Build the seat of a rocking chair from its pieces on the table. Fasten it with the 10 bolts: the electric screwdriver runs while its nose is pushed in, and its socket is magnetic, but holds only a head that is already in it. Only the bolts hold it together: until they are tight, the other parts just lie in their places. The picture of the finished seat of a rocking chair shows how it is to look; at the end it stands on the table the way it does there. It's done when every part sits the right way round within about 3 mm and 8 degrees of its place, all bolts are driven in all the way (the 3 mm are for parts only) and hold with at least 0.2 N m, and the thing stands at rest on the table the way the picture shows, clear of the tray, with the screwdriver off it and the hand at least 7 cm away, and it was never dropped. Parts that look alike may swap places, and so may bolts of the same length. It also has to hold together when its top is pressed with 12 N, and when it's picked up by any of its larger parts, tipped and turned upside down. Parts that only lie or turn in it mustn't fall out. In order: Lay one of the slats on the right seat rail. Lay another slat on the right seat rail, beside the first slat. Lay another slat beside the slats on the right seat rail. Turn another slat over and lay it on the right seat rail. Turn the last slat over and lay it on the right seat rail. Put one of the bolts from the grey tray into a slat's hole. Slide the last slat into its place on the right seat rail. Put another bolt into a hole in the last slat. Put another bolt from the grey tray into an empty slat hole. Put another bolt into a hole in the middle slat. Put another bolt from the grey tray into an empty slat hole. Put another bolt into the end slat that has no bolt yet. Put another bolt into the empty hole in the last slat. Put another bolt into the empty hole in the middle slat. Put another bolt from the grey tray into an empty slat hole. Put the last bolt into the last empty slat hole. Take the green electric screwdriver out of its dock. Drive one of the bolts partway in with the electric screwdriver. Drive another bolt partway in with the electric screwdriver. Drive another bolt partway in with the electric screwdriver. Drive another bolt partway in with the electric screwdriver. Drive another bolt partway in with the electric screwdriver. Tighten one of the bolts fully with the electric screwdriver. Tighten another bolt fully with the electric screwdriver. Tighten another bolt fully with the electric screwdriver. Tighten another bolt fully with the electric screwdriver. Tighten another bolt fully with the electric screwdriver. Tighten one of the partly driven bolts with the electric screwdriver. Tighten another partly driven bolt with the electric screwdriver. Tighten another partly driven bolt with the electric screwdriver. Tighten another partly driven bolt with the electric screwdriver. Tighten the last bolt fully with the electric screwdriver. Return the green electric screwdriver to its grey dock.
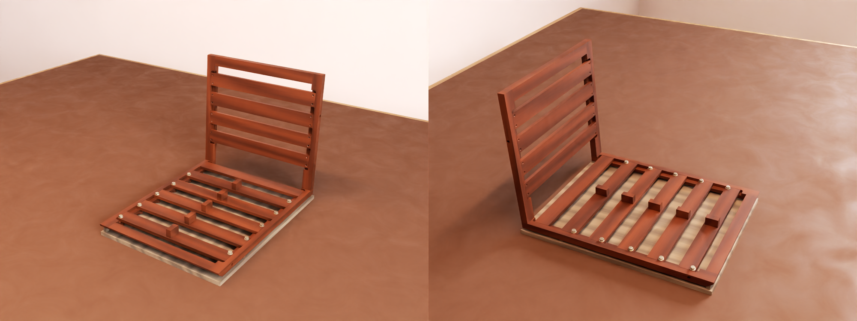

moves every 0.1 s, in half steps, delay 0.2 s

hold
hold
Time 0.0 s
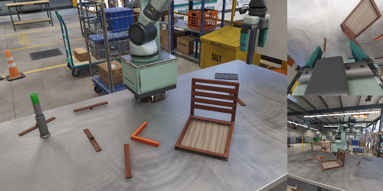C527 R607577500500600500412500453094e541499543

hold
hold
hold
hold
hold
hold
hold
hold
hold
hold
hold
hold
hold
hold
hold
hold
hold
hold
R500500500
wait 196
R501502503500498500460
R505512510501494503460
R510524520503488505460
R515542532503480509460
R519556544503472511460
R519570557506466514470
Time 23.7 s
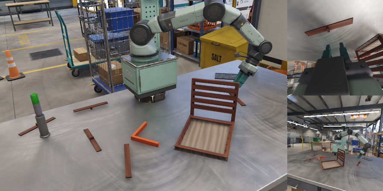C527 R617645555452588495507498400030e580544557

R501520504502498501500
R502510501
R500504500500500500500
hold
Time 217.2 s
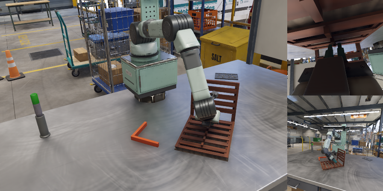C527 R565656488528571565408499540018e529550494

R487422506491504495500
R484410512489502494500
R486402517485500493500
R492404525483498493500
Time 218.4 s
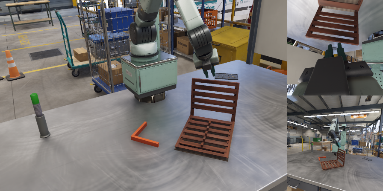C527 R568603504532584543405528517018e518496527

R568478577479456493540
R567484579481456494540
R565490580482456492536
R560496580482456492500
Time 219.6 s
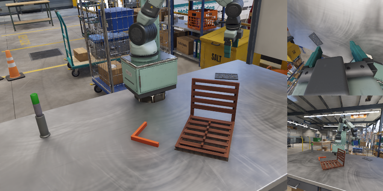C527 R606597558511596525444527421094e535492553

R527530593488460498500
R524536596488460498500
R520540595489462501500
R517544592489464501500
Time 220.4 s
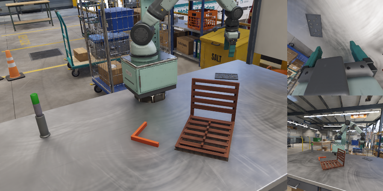C527 R617612599501599511500511401094e556503572

R508566580491470503500
R507566576492474506500
R506566567492476506500
R504562554492480504500
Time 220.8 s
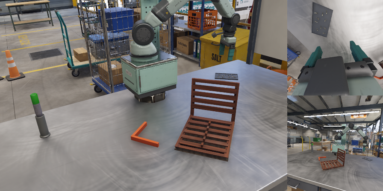C527 R619626617496600504523505403094e566514585

R503556543495486503500
R503544528497490501500
R503532516
R502520507500498500500
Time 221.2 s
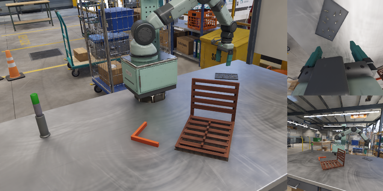C527 R620639629492600497538500407094e573528596

R499510502
hold
hold
hold
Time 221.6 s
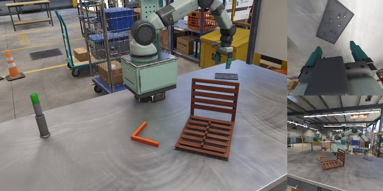C527 R620644632492600497540500408094e575532598

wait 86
R500500500498502499460
R500502500496510499460
R498504499494520500460
R496508501490534499500
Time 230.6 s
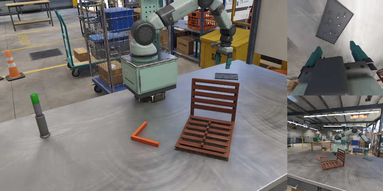C527 R620644632492600496539499408094e575532598

R496510501487546496500
R493512502483556494500
R493512502482562492460
R493512502482564490460
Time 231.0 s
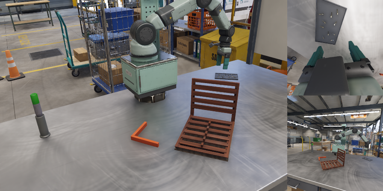C527 R619646632492599490510491401078e573533604

R493512502483564488460
R493512502481564488466
R493512502482564486500
R494512500482562484500
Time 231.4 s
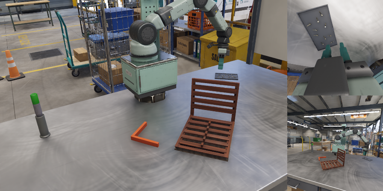C527 R618649632492598480462478410024e570535614

R496510501481562481500
R494510500481564479500
R496506499482562477500
R498506499482560477500
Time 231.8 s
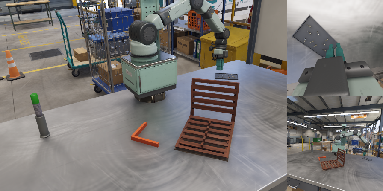C527 R616652632493595469422475443012e566540625

R498508499484556478500
R498508499484552478500
R498508499486544479500
R498510499489536482500e496518513
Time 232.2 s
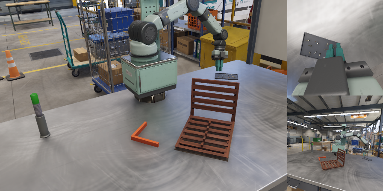C527 R616653632493592461402486485012e562545633

R501512498492526487500
R501514498494518492500
R500512500497510495500
R501508498
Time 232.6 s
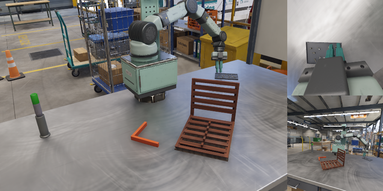C527 R616655632494589455401498511012e561550636

hold
hold
hold
hold
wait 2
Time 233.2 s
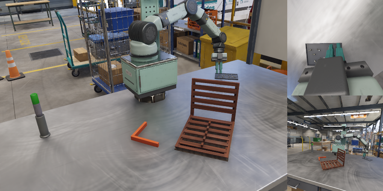C527 R616657632494589455401500514012e561552637

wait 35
R499500502496500501500
R499502502491500501500e504518499
R499504502486502504500
R502504501480504504500e508544501
R501506503478502503500
R501506503478502503500
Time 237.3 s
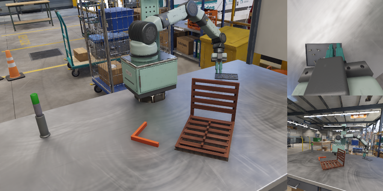C527 R616657632492586449401499514012e561556637

R501506503479502501500
R499508502478504503500
R500506500480504504500
R498506499484502503500
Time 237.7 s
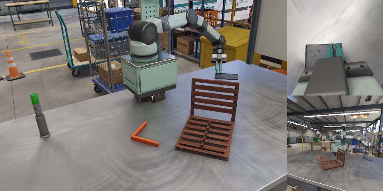C527 R616658632489576436401500516012e562568638

R497508501489500501500
R500510500494500500500
R500508500
R500506500
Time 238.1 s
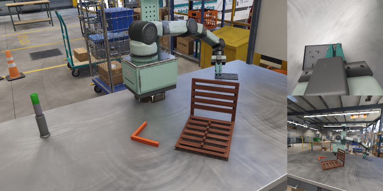C527 R616660633487568428402500518012e562581637

R499506502
R502504501
R502504501
hold
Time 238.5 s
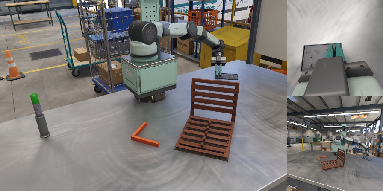C527 R616661633487567427402500518012e562585636

R500502500
R500502500
hold
R500502500
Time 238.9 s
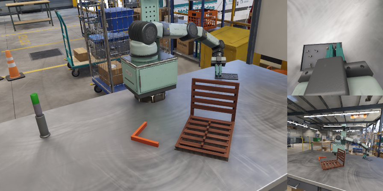C527 R616662633487567427402500518012e562586636

R500502500
R500504500
hold
R500500500
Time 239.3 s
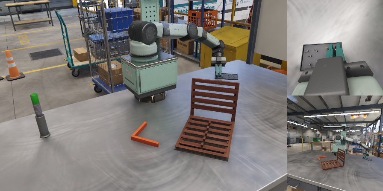C527 R616662633487567427402500518012e562586636

hold
hold
hold
hold
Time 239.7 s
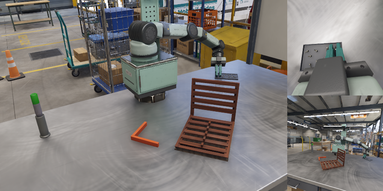C527 R616662633487567427402500518012e563587636

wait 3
R499500497
R497502497499500502496
hold
R500502500500500500496
R500502500500500500497
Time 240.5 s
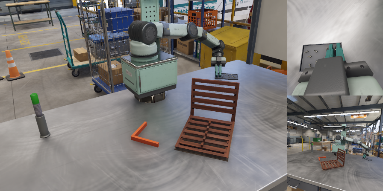C527 R616662633486567427402499518012e563586636

hold
hold
hold
hold
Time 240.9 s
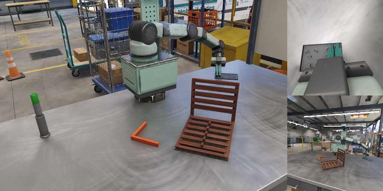C527 R616662633486567427402500518006e563587636

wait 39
R500498500
R501488498
R502472494
R507454483502498501500
R517442468503496503500
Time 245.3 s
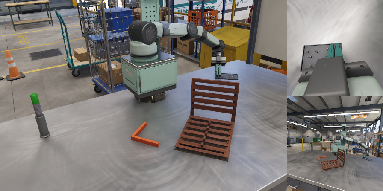C527 R616660632486567427402499518006e563585636

R526436447504494506500
R530436432504494508500
R533434424504492508500
R529438423504492508500
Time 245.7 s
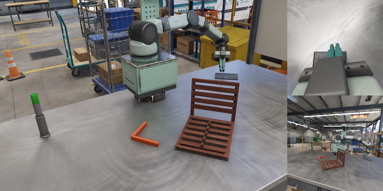C527 R620648623487568428401496515006e564568637

R528440419504492508500
R525444416503490509500
R522446413503490509500
R519444407505492510500
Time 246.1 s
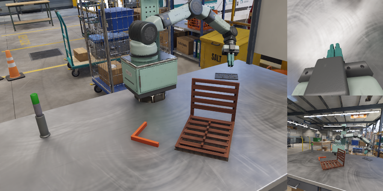C527 R626634606487570429401490508006e567552630

R516448411505492512500
R514450410503492511500
R509452406503490511500
R505452401503490511500
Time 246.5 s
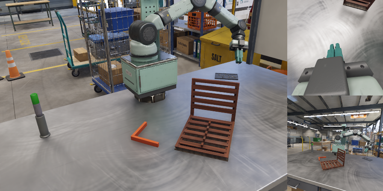C527 R631623586486571431402481501006e569540620

R502458404505492512500
R500460401505492512500
R495464404504492514500
R492466403506492514500
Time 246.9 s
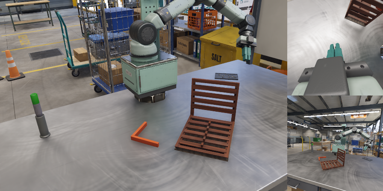C527 R632613565484572432404472494006e570530609

R487468399506492514500
R479472403506492514500
R473476403508494515500
R469478400510494514500
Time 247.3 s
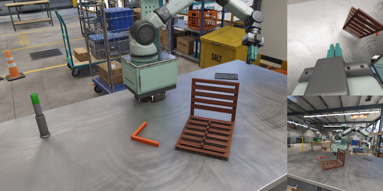C527 R629606543480572434408463486006e571524596

R468484403512492514500
R466488405512492516500
R459490405512492514500
R456492404514492515500
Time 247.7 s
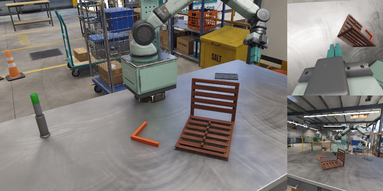C527 R623601521475575439414454478006e570518583

R451498406518492514500
R447504411521492513500
R442512418521490513500
R438520419525488512500
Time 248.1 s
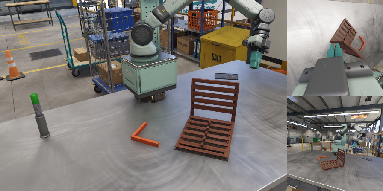C527 R612600501470579447421448467006e567515568

R437532423530488512500
R442544433531488508500
R446560440536486505500
R452574453541486503500
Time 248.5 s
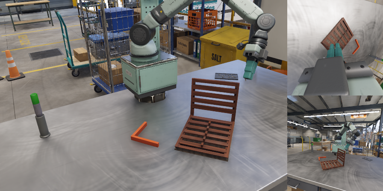C527 R599606484466586461430450449006e563515552

R461588471542486499500
R471602484545486498500
R490604499543486497500
R500602506539488496500
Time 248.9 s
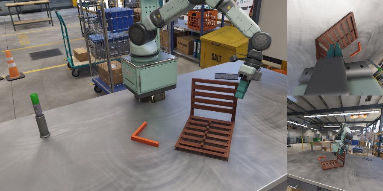C527 R589624475468594486437468429006e558522532

R505594512533492494500
R506584513527494496500
R508570513520494498500
R508554509513496498500
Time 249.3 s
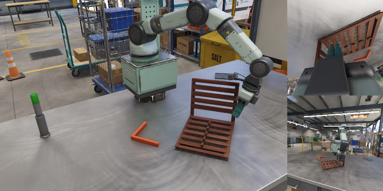C527 R589645476471595511443492418006e557540517

R505538504509498499500
R501524503
R502512501
hold
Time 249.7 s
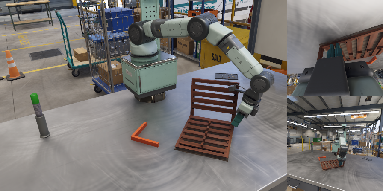C527 R590656478471594519445500417006e557554512

R500500500
hold
hold
hold
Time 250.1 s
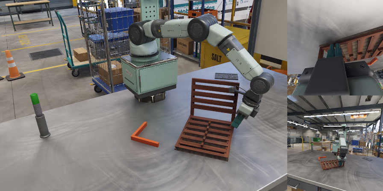C527 R591657478471594519445500417006e558555512

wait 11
R499500502
R496502505
R494502506
R492502504
R493502502
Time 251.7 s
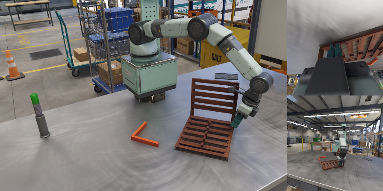C527 R590657479471594519445500417006e558555512

R495502503
R497504503
hold
R500504500
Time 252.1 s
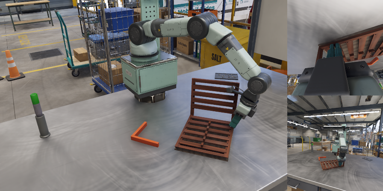C527 R589658479471594519445500417006e557553512

hold
R502502501
R502504501
hold
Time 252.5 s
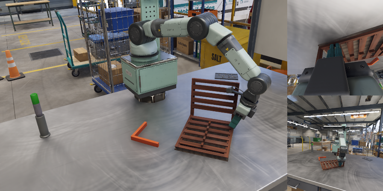C527 R589658479471594519445500417006e557554512

R501502498
R500500500
R499500502
hold
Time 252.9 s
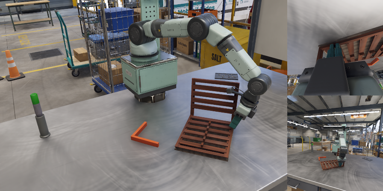C527 R589659479471594519445500417006e558554512

hold
R498500499
hold
R499500497
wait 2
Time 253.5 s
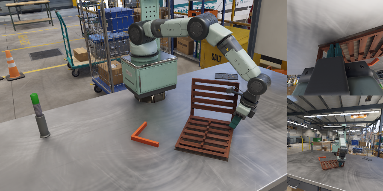C527 R589659479471594519445500417006e557554512

R502500501
hold
R499502502
hold
R498502499
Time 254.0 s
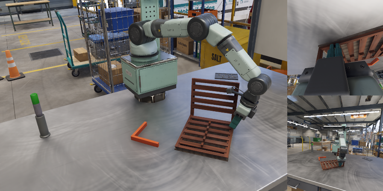C527 R589659479471594519445500417006e557554512

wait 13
R502500501
hold
R501502503
hold
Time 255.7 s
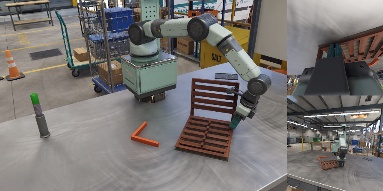C527 R589659479471594519445500417006e557555512

R499502502
R497502501
hold
R496502499
R497502497
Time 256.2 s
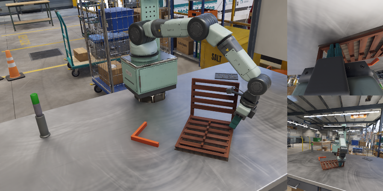C527 R589659480471594518445500417006e558554512

R499502497
R500502500
hold
R501504503
